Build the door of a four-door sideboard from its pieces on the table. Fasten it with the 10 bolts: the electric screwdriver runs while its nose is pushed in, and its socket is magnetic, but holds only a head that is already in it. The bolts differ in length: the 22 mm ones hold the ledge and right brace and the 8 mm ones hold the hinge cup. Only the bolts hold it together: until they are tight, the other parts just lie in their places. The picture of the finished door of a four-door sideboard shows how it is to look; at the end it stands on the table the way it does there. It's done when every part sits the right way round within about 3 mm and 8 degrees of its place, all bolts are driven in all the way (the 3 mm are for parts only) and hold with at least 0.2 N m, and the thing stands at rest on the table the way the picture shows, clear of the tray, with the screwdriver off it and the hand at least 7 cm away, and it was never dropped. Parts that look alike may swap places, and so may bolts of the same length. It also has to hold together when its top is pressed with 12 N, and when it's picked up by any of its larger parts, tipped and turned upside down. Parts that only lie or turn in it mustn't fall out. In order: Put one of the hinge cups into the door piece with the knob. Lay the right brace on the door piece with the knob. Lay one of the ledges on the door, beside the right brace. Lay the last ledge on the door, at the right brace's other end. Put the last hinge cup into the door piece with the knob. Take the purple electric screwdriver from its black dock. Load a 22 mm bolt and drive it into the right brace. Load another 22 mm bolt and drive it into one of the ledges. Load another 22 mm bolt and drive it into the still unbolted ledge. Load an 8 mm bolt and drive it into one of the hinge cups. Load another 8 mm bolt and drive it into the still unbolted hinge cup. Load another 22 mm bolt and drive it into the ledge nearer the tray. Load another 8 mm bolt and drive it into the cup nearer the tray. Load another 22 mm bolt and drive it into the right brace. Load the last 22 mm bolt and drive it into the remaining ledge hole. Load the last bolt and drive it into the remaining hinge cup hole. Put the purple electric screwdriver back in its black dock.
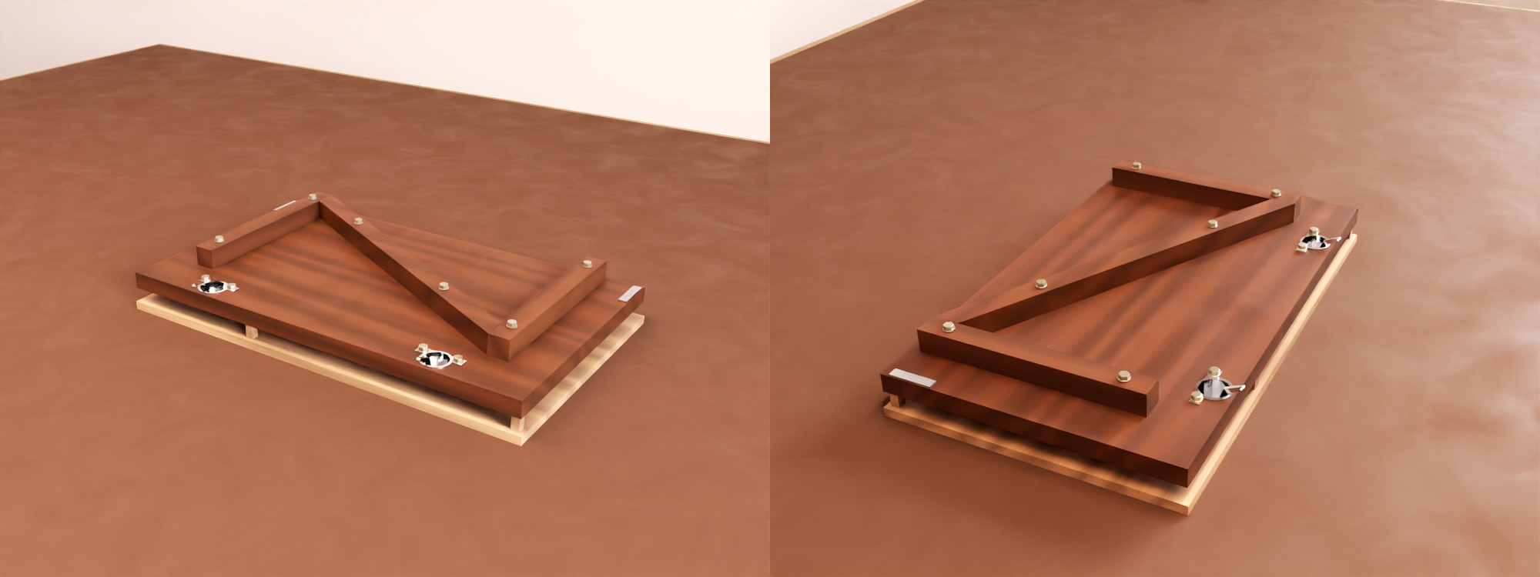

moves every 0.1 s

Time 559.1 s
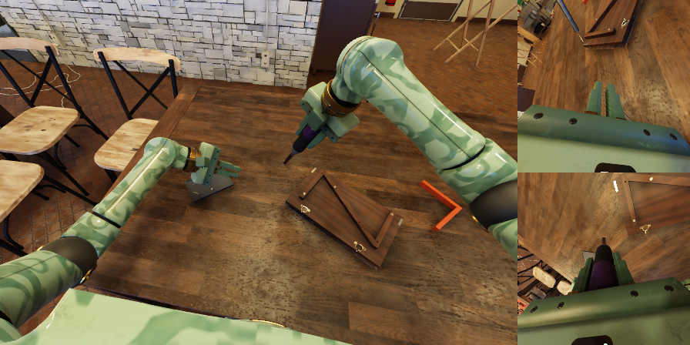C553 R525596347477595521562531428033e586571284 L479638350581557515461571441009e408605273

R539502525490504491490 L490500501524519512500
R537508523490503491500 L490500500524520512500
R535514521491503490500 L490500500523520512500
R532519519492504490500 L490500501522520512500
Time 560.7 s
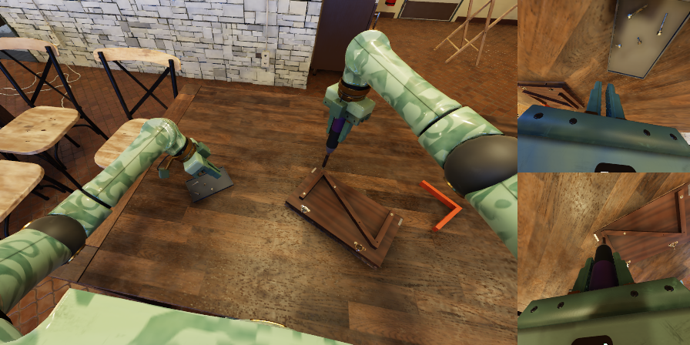C553 R549608362501600499560499420033e573560292 L464642352549587509470507595009e403598280

L492507500515529510500e504500503
L492507500514529510500
L493508500513529510500
L492507500512530510500
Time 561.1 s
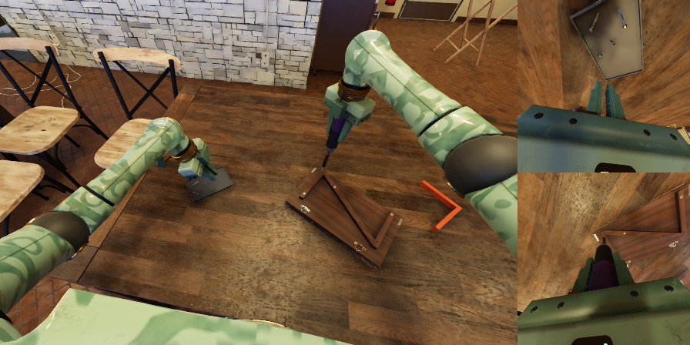C553 R549609362501600499560499420033e573560292 L461646352539592507514486598009e404597282

L492507500511530510500
L491507500510530510500
L492507500509531509500
L492507500508532509500
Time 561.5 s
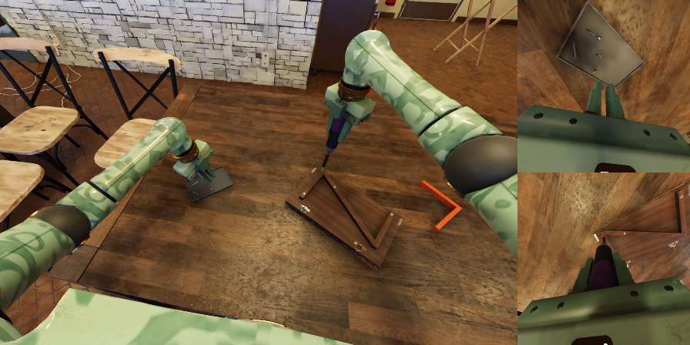C553 R549609362501600499560499420033e573560292 L458650351529596505559478578009e405596284

L492507499508532509500
L492506499507532509500
L491507500506532509500
L492507500505532508500
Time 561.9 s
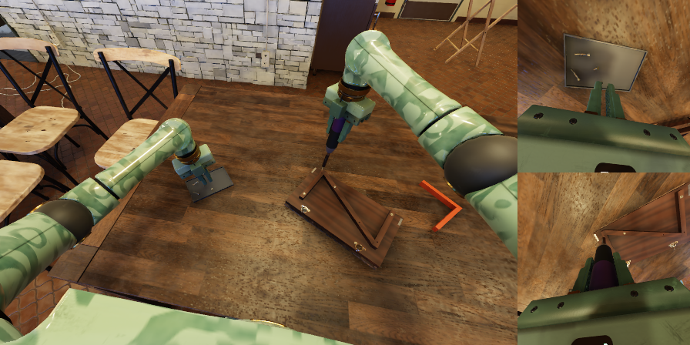C553 R549609362501600499560499420033e573560292 L454653350518598503591483539009e406594286

L492507500504532508500
L492507500503533508500
L492507500502533508500
L492506500501531507500
